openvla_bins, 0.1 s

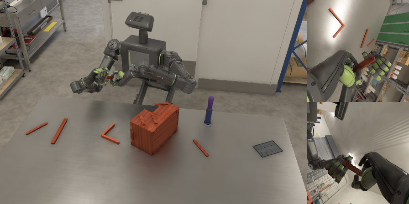R -266 -145 1826, 92 26 -31, 22 -96 -16, 18, tips 17 24 106, 17 70 107, 6 43 72, -10 41 64, -21 39 58. L -260 -151 1870, -90 -26 35, 22 -96 -17, 5, tips 17 -33 106, 18 -61 107, 7 -45 63, -10 -42 56, -22 -42 51. Base. Camera 2090, 1 -80 -60

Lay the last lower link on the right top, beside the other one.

120 126 130 128 128 128 49 128 128 128 128 128 128 128 128 129 128 128 129 128 128 129 128 128 128 128 128 128 0 128 128 128 128 128 128 128 128 128 128 128 128 128 128 128 128 128 128
